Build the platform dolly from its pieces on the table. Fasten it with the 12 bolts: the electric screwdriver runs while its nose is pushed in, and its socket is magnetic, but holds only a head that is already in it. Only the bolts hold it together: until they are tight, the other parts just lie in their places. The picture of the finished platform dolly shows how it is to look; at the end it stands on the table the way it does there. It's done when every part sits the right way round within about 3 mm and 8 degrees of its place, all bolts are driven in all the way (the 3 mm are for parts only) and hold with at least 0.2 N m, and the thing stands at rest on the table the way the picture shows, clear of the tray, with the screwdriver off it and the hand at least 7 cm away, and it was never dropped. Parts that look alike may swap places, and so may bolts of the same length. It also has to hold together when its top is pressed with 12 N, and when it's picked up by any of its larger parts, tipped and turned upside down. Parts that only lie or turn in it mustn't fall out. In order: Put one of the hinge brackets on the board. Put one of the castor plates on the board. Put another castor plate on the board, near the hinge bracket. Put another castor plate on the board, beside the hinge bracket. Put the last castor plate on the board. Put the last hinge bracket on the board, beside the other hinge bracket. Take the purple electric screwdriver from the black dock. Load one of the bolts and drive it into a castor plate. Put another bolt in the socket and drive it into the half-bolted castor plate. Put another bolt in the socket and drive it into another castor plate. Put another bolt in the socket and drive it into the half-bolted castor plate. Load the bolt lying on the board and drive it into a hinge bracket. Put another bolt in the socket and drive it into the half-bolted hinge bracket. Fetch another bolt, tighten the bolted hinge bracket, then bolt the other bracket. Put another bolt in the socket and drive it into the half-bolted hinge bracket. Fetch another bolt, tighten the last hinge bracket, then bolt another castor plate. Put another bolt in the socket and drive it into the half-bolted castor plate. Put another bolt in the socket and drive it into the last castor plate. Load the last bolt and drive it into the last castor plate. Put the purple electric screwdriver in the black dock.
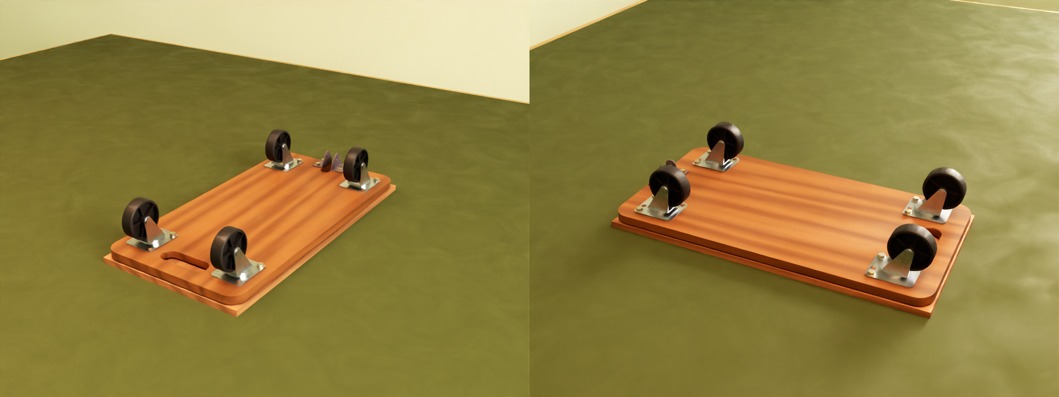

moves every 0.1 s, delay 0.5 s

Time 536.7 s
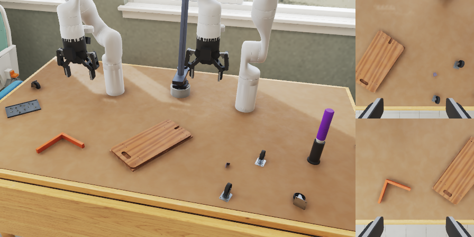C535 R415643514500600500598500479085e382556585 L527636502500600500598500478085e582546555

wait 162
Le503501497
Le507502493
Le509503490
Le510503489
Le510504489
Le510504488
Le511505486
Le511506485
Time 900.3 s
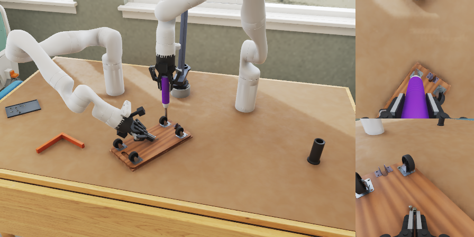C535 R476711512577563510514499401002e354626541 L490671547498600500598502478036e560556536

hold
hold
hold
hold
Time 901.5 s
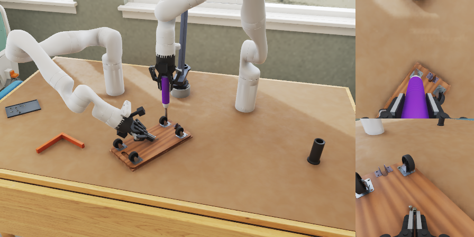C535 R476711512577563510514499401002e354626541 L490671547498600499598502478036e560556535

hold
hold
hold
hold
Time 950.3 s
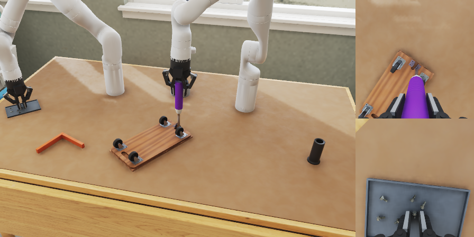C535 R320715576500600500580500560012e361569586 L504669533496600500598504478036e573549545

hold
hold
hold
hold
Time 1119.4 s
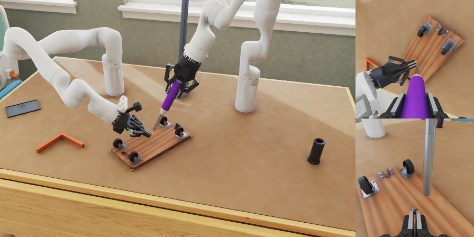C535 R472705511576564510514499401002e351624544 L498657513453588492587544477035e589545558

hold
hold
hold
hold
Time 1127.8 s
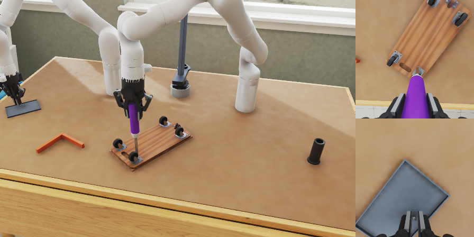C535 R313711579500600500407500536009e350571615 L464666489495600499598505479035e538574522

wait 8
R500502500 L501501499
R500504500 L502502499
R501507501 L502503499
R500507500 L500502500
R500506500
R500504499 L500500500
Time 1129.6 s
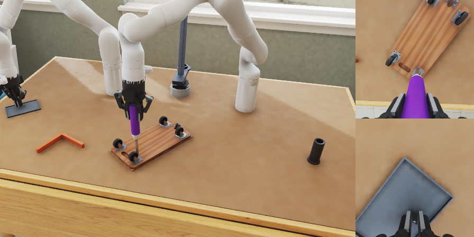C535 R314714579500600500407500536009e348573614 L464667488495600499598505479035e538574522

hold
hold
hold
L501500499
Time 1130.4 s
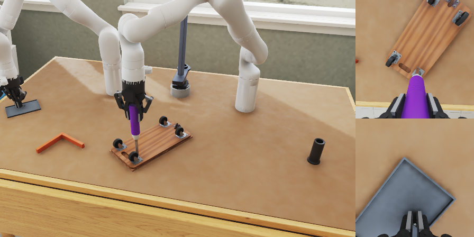C535 R314715579500600500407500536006e348573613 L464668489495600499598505479035e538574522

hold
hold
hold
hold
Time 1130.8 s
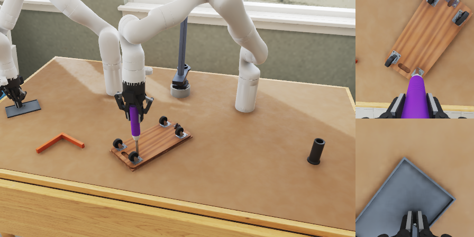C535 R314715579500600500407500536006e348573613 L464668488495600499598505479035e538574521

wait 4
R500501500
R500499500
R499497500
R498494497
R497492494
R496496490
R495500489
R496505492
R497506496
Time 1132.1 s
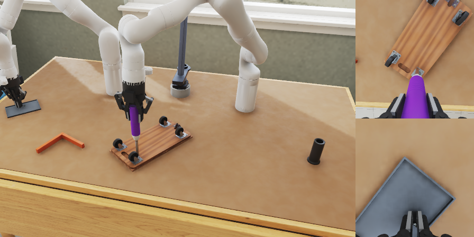C535 R314714579500600500407500536006e348573614 L464668488495600499598505479035e538574521

R500506499
R500504500499500500514
R500501500499500500506
R500501500500500500500
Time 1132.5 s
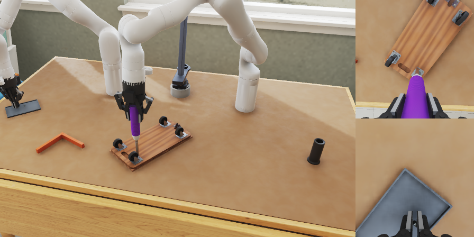C535 R312713575500600500407500536006e348573612 L464668488495600499598505479035e538574521

hold
hold
hold
hold
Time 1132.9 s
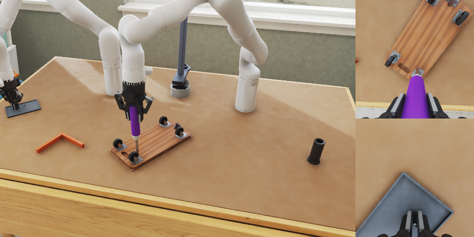C535 R311715575500600499407500536016e347575611 L464668488495600499598505479035e538574521

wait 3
R500500501
R500498501
R500495501500499500496
R500492502500495500497
R501493505500490500500
R502496509500484500500
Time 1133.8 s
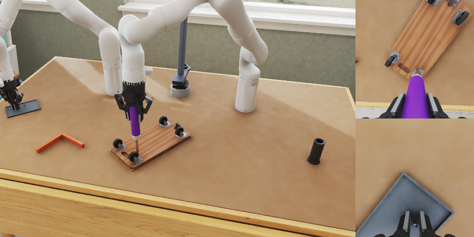C535 R311715574500600499407500536012e347575611 L464668488495600499598505479035e538574521

R502498511500480500500
R501499509500482500500
R501499507500487500500
R501500503500493500500
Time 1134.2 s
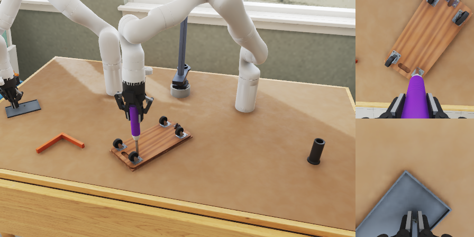C535 R312713575500600500405500531006e348574612 L464668488495600499598505479035e538574521

hold
hold
hold
hold
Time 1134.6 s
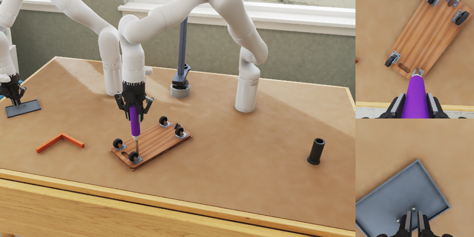C535 R312712579500600500400500506008e348573617 L464668488495600499598505479035e538574521

R500500500
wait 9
R500502500
R500504500
R500506500
R500507500
R500506500
R500505500
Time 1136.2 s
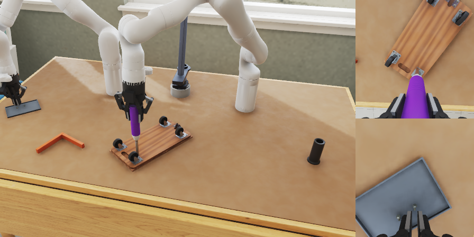C535 R312712580500600500400500502008e348573619 L464668488495600499598505479035e538574521

hold
hold
hold
hold
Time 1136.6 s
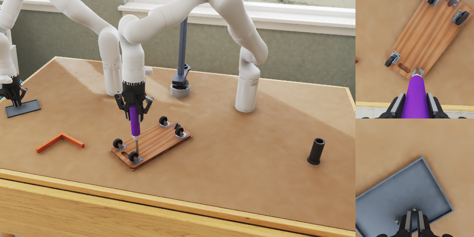C535 R312715580500600500400500502008e346575618 L464668488495600499598505479035e538574521

hold
hold
hold
R500501500500500500495
hold
hold
R500502500500500500490
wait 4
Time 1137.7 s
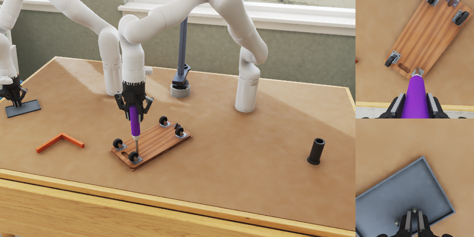C535 R312715580500600500400500502002e346575618 L464668488495600499598505479035e538574521

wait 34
R500499501
R500496501
R501488500500499500500
R504479498500498499500
R513476494500496498500
R523478490500493496500
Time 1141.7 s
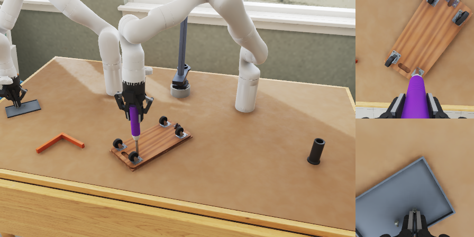C535 R312715579500600499400500502002e346575618 L464668488495600499598505479035e538574521

R534485486501489494500
R542492483500486492500e502498499
R548497480500484491500 L500500500
R549497479499484491500
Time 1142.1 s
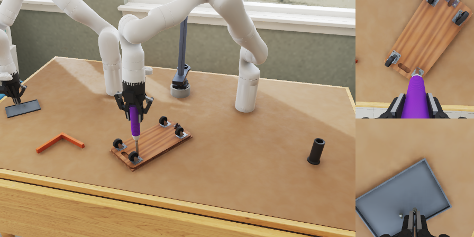C535 R314709579501600499400501500002e349572619 L464668488495600499598505479035e538574521

R550497478499484491500 L500502500
R550497479498484491500 L500503500
R550498479497484491500 L500504499
R549498480497484490500e491509492 L500505500
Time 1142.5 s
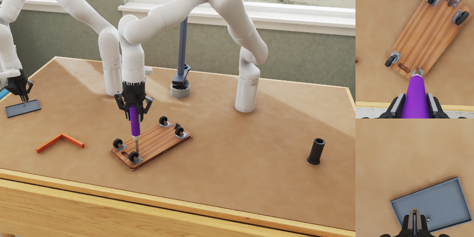C535 R329703573509600501402509483002e353568619 L464668488495600499598505479035e538574521

R550499480497484490500 L500506500
R548498480496485491500 L500506500
R548498480496485491500
R548497480495485490500
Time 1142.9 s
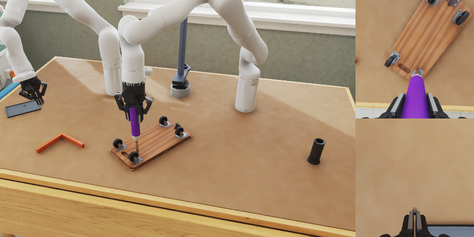C535 R350702564521598502411520460002e353569615 L464669488495600499598505479035e538574521

R549497480495485490500e486517485 L500506500
R549498480494485490500
R549497480494485490500
R549497480494486491500
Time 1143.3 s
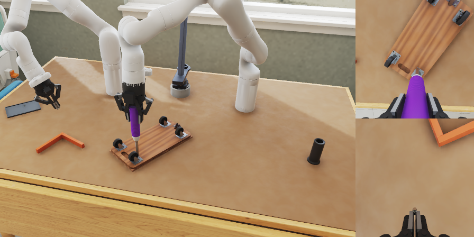C535 R371701555533594504426528439002e350572610 L464669488495600499598505479035e538574521

R549497480493486491500
R549497480492486490500
R548497479492487490500
R548496479492487490500 L500506500
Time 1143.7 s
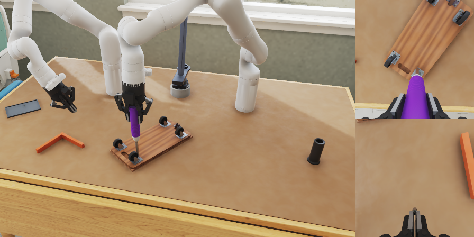C535 R392700546545589505446532422002e345578603 L464670488495600499598504479035e538575521

R549496479491488490500
R549497479490488490500
R549497479490488490500
R549497479490488490500
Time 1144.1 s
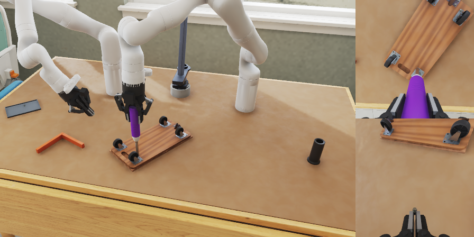C535 R413699538555583507468529410002e341586592 L464670488495600499598504479035e538575521

R548497480490489490500
R547498481490490490500
R541502483491491492500 L500506500
R536508486492493494500
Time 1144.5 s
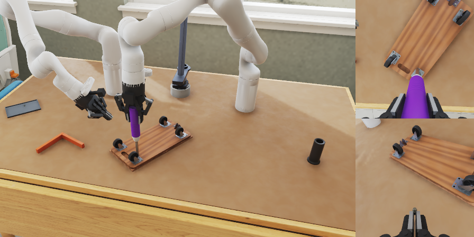C535 R434697529565576508489520403002e340596578 L464670488495600499598504479035e538575521

R527514490495496496500
R519520494
R513523496499500499500 L500506499
R509521497
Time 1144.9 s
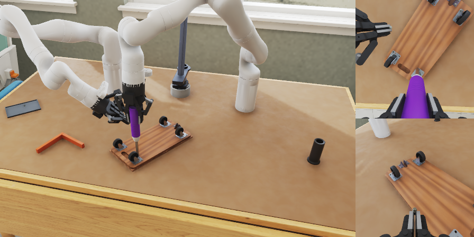C535 R454696520574567510507506400002e341609563 L464670488495600499598504479035e538575521

R505517498
R503513499
R501510500
R500508501
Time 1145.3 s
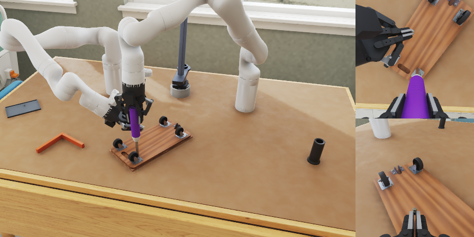C535 R465703516576564510513500401002e345619552 L464670488495600499598504479035e538575521

R499506500
R500504500
L500505500499501500500
hold
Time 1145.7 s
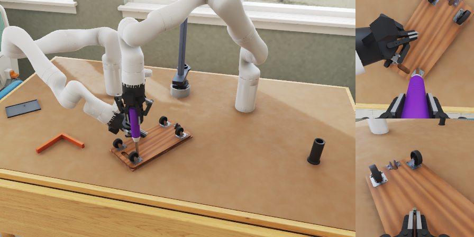C535 R467710516577564510513499401002e347625548 L464670488495600499598504479035e537575521

hold
hold
hold
hold
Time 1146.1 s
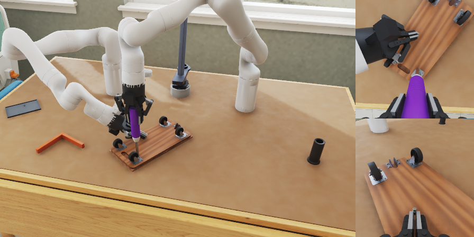C535 R467711516577563510513499401002e347626548 L464670488495600499598504479035e538575521

hold
hold
hold
hold
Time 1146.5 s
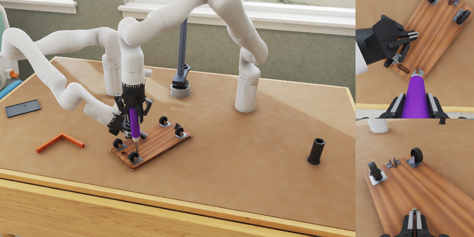C535 R467711516577563510513499401002e347626548 L464670488495600499598504478035e537575521

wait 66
L500504499
L500502499
L500499499
L501496500
Re499504500 L501491500
R500503500 L500483499
R500501500 L500474499
R500496499 L503473501500500501500
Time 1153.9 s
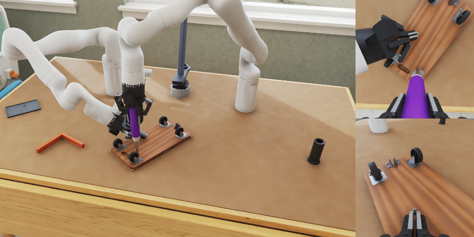C535 R467711516577563510513499401002e347626548 L464670488495600499598504478035e537575521

R500490497 L510474501500500502500
R502484494 L519476501499500505500
R505485491 L527485506499500508500
R509488491 L532492511499500510500
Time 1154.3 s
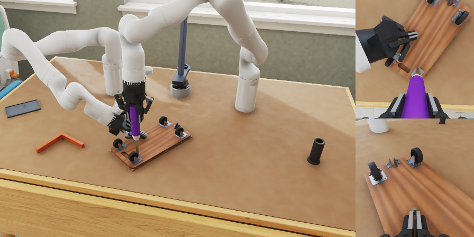C535 R467711516577564510513499401002e347627548 L464667488495600498598505478035e538573522

R509494493 L535496514499500510500
R508499495 L535499517499500511500
R508502498 L533500522499500512500e546475533
R506503499 L532500526499500512500
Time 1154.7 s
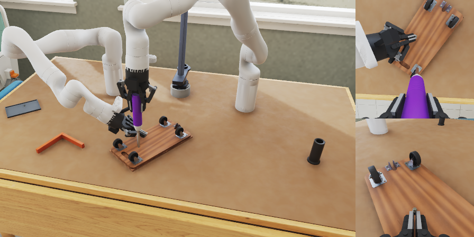C535 R467707514576564509513499401002e347624548 L469656488491600498597508478035e545568525

R503503500 L529501531499500512500
L526502534499500512500
L519503532500500510500
L512504525500500507500
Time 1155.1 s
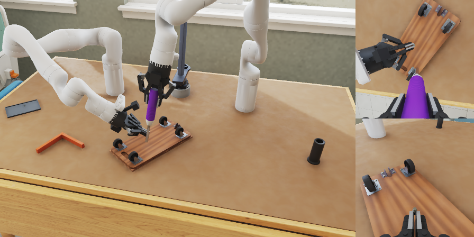C535 R471704511576564510513499401002e350623545 L483655494476597495595522478035e567555534

L505505516500501505500
L501505508
L499503502
L499501500501500500500
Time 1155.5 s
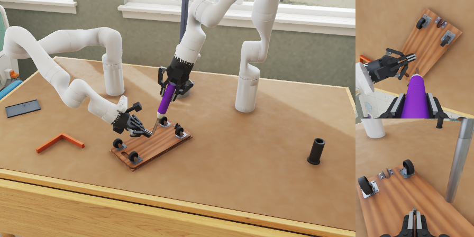C535 R473705511576564510513499401002e351623544 L495656506459591493589538477035e584547551

hold
hold
hold
hold
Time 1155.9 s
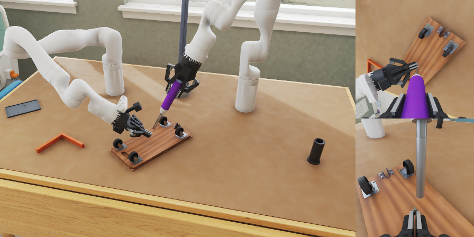C535 R472705511576564510513499401002e351623544 L498658514452588492586545477035e588545558

hold
hold
hold
hold
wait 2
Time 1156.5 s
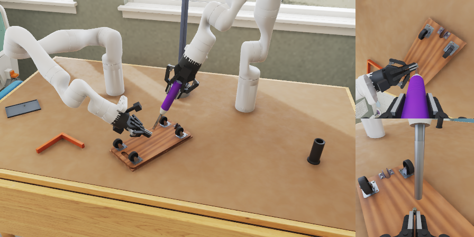C535 R472705511576564510513499401002e351623544 L498659514452588493586545477035e588545557

L500500500
L498503501
L496507502
L496509503
L496509502
R500499500 L497506501
L498503501
L498503500
L498504500
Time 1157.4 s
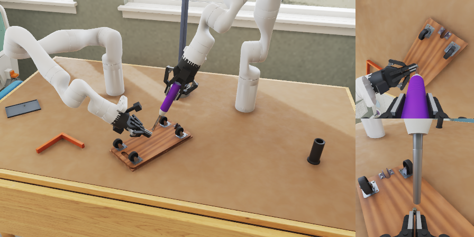C535 R472705511576564510513499401002e351623544 L497661514452588493586545477035e588546556

L497506500
L497506500
R502497500 L497505500
L498502499
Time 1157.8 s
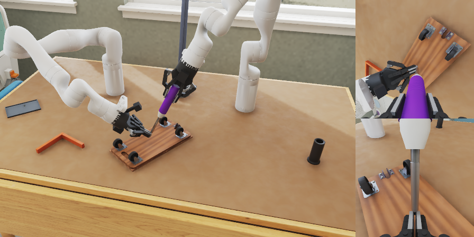C535 R472705511576564510513499401002e351623544 L496663515452588493586545477035e586546553

L500498500
L501496501
L499496500
hold
